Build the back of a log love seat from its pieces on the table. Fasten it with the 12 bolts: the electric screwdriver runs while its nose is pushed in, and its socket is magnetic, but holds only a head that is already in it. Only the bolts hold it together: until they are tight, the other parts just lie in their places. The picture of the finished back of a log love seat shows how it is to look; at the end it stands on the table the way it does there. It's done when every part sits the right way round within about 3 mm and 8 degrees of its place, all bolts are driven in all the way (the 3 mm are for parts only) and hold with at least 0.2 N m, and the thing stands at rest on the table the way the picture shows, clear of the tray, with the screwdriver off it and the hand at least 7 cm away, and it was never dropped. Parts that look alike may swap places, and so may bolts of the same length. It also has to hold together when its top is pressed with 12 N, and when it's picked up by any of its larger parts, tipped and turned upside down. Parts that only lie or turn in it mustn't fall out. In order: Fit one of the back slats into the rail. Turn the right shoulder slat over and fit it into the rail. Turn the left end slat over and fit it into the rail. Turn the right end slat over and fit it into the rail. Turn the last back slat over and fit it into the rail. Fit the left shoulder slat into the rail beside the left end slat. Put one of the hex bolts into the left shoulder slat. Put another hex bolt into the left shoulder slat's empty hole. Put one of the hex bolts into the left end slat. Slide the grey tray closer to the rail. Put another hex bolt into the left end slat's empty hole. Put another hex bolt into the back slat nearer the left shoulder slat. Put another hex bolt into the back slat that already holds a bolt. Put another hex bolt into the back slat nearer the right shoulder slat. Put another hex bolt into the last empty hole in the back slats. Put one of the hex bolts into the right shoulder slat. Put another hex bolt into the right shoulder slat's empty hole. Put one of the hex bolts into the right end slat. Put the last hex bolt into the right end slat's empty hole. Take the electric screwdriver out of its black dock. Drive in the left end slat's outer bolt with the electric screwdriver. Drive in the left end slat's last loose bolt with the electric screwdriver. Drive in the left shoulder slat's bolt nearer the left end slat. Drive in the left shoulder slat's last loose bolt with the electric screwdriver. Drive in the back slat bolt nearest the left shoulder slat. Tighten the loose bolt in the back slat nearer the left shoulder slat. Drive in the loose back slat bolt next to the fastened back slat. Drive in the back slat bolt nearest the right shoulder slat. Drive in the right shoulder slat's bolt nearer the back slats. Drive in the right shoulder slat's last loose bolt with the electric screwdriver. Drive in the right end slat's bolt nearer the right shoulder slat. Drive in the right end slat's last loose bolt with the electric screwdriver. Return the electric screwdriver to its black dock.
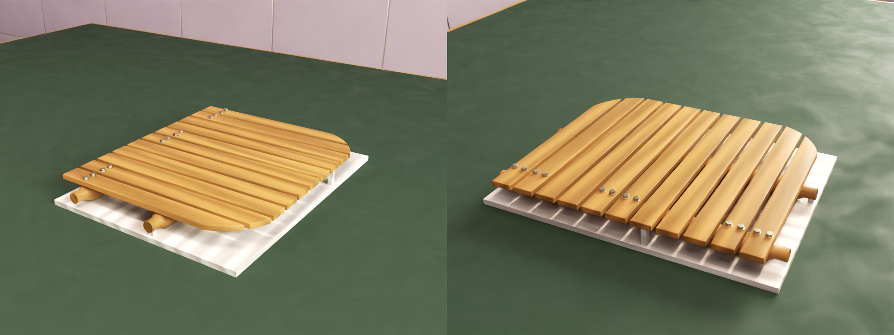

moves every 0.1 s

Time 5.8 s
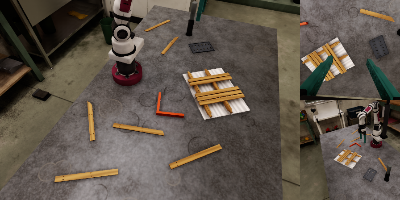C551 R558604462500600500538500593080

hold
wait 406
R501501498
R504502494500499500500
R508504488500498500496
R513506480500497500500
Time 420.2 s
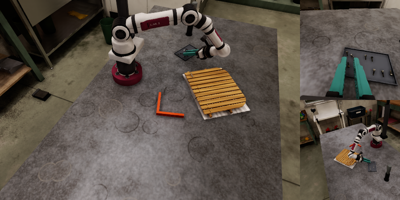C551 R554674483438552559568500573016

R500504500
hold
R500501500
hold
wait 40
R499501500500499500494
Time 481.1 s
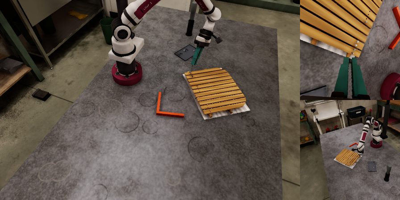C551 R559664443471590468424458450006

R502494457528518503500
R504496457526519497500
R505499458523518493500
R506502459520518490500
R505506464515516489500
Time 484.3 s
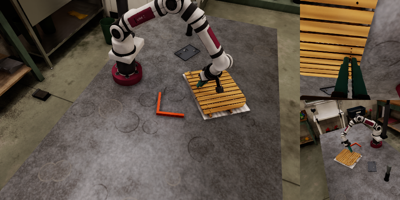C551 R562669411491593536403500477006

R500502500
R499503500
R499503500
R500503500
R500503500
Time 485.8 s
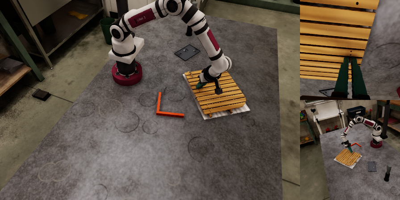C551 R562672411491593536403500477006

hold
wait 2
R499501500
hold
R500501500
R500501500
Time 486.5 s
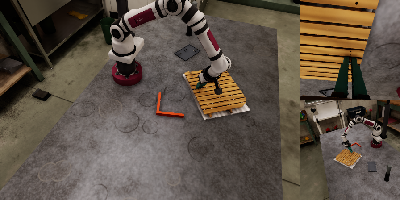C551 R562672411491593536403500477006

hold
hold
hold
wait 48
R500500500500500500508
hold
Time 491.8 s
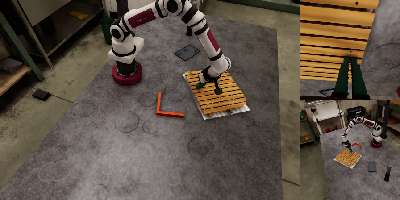C551 R562672411491593536403500477006

hold
hold
hold
R500498500
R500495500
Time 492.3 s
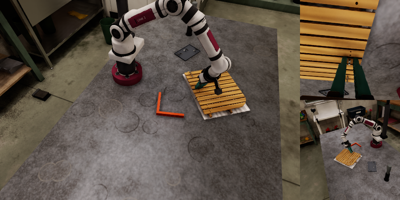C551 R562672411491593536403500477014

R499492503499499501500
R497489508497498503500
R496487515493496507500
R494487522489494510500
R493488529483491512500
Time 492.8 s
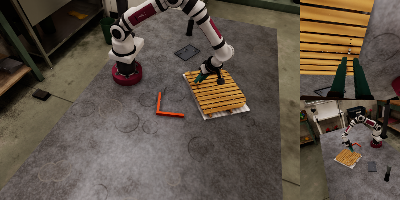C551 R560666417481595526405488473014

R493491534477488513504
R495494536472487510500
R500496536470486505500
R506497537470485499500
R512498539470484493500
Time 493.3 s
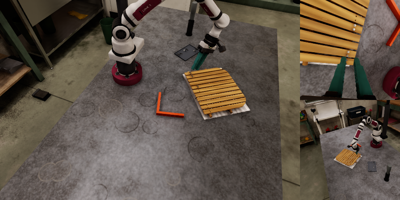C551 R559663437469590469416459465018

R515500542474484488500
R517502544478484484503
R517503546482484481500
R515504547487484480497
R513505548491484480500
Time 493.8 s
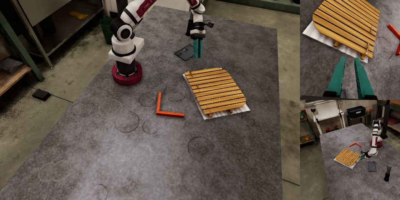C551 R568663461509572432416469455021

R511506549494484481500
R509507550497485482500
R506508550499485483500
R504511546501487485500
R502515539502489488500
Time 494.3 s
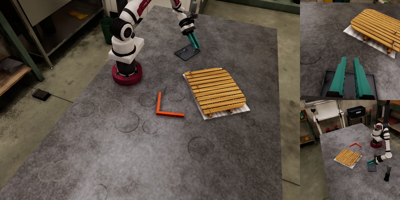C551 R572667485547558434424490436016

R501516528502491491500
R500515518502494495500
R499513509501497498500
R499510502
R500506499
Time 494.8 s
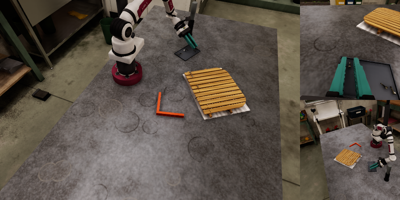C551 R572675497561553441431500428016

hold
hold
hold
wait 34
R500501500500500499497
R500504500500501499500
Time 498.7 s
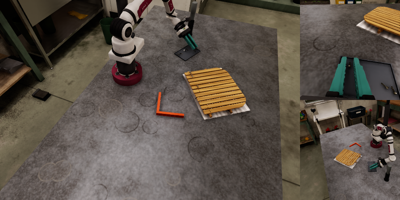C551 R572675497561553441431500428016

R500507500500502500500
R500509500500502500497
R500508500500502500500
R500507500
R500504500
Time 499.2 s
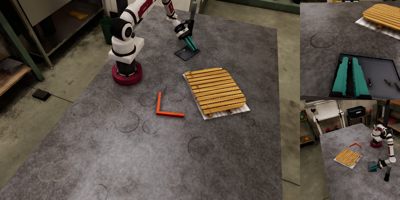C551 R572679496559553439428500430010

R500502500
R500502500500500500497
hold
hold
R500502500501499501500
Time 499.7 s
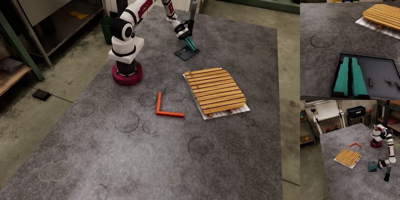C551 R572679497559552439428500430007

R500502500501499501497
hold
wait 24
R500501500
R499499500
R499495499
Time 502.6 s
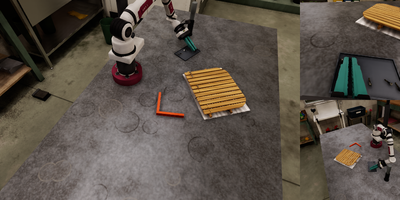C551 R571679497560553440429500430006

R500489497500501501500
R501486492500503503500
R501484483499505505500
R500483474499507508500
R501484465499510511500
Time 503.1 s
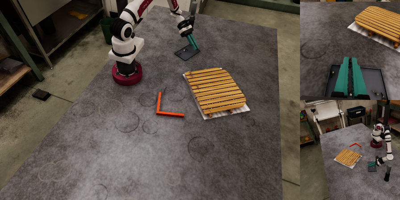C551 R572671488549558435423493436006

R500486457500513514500
R498488453501514516500
R496490451502515517500
R493491450505516518500
R489492451508516519500
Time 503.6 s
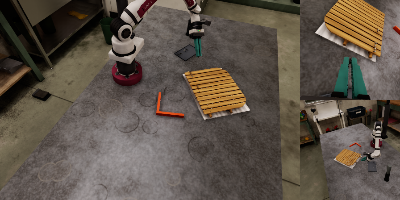C551 R570665462510572431415471457006

R486493452511515519500
R485493453515516518500
R484495454519516517500
R485497457523516514500
R488498459527515510500
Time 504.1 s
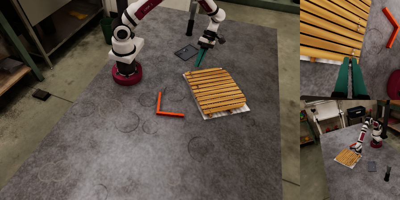C551 R562662437470589465415458467006

R491498459530515505500
R495500459530514499500
R500501459529513494500
R504503461526511489500
R506506464521509487500
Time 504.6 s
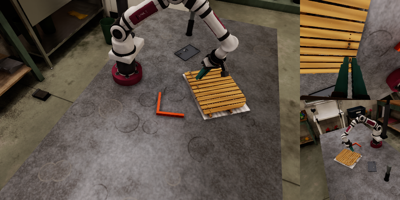C551 R561663415477595523405484472006

R506509471515507488500
R505511479510505490500
R502512488505503494500
R500511494502502497500
R500508498
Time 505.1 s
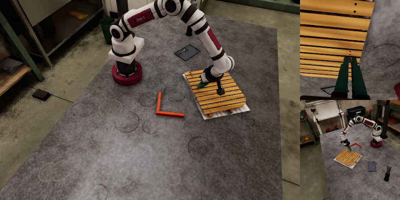C551 R563669407492592537402500478006

R500505500
hold
R500501500
hold
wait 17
R500501500
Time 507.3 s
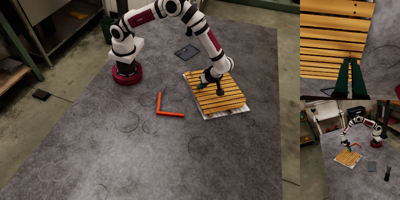C551 R563670407492593537402500478006

R501502500
R501502499
R500502499
R500503500
hold
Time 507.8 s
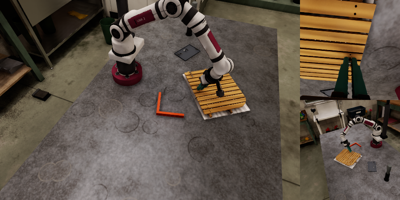C551 R563671407492593537402500478006

R500501500
R500501499
R500502500
R500502500
hold
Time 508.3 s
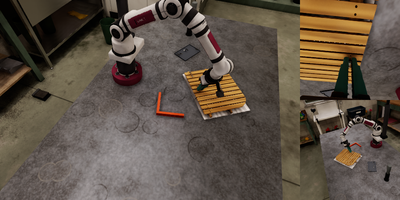C551 R563672407492593537402500478006

R500501500
hold
hold
hold
hold
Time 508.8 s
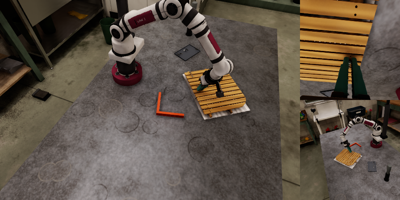C551 R563672407492593537402500478006

hold
hold
hold
R500501500
hold
R500501500
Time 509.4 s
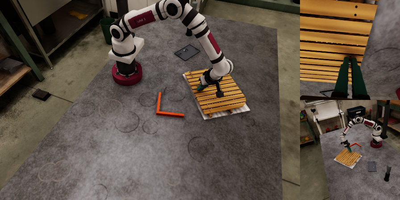C551 R563672407492593537402500478006

R500501500
hold
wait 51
R500500500500500500508
hold
hold
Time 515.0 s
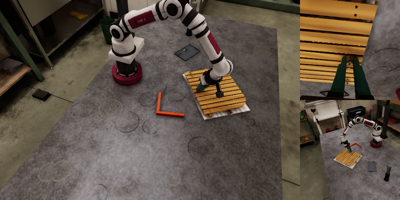C551 R563672407492593537402500478014

hold
R500499500
R500497500
R500494501
R499491505499499502500
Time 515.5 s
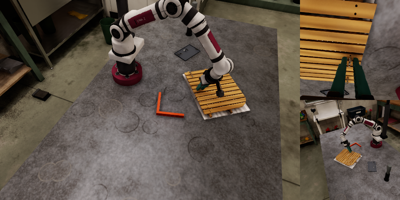C551 R563671407491593537402500478014

R497489511497497505506
R494488520493496508500
R491488528489494511500
R489490535484492513500
R487493540479490514504
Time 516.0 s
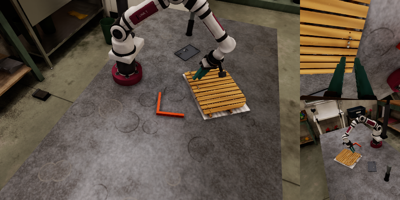C551 R559665422471595515408476470024

R487494542475488511500
R490495542472487507504
R494496542470486502500
R497496543470484496503
R501498543472483489500
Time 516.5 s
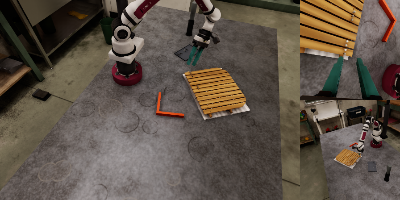C551 R555662445472585455417455467031

R504500544475482484500
R506501546480482481500
R507503548485482479500
R505505550490482479500
R503507551494482479500
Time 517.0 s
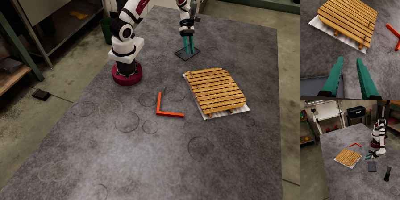C551 R558663471522566428417474450031

R500508551498482480500
R497510550500483482500
R496515543502485485500
R495518534503488488500
R496518524503492492500
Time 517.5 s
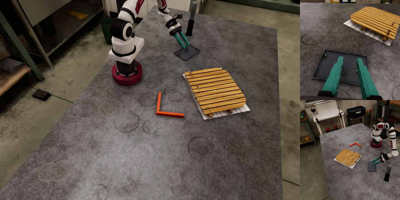C551 R556671494559554439429497429031

R497516515502495495500
R499512506501497498500
R500508500
R500504499
hold
